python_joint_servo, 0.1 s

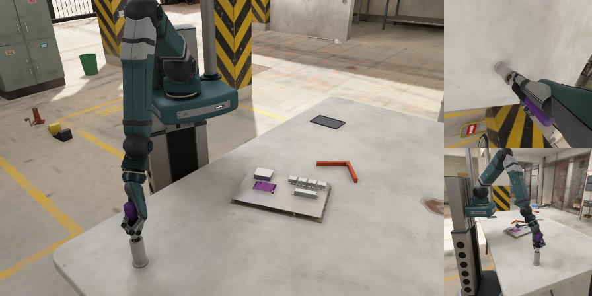R joints 38 43 117 -17 -112, 478 -370 152, 18 -85 -50, 54 51 -66, 0, tips 72 92 79, 23 60 91, 5 47 75. Torso joints 716. Base. Camera 1314 -434 815, -80 37 -48, 44 90 -4
arm.servo_j([0.659, 0.754, 2.035, -0.293, -1.962])
arm.gripper.move(0.000)
arm.move_thumb(0.072, 0.092, 0.079)
arm.move_index(0.023, 0.060, 0.091)
arm.move_middle(0.005, 0.047, 0.075)
torso.move(0.716)
base.move(0.000, 0.000, 0.000)

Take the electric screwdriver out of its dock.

arm.servo_j([0.658, 0.699, 2.052, -0.253, -1.958])
arm.move_thumb(0.064, 0.096, 0.080)
arm.move_index(0.022, 0.056, 0.087)
arm.move_middle(0.005, 0.046, 0.071)
